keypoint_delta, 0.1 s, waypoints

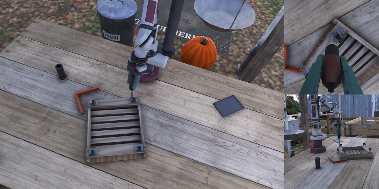R 8 787 586, -16 98 -11, 59 1 -80, 30. Camera 986, 6 83 56, 100 -7 0

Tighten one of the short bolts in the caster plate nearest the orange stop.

R495485500520500475484499523
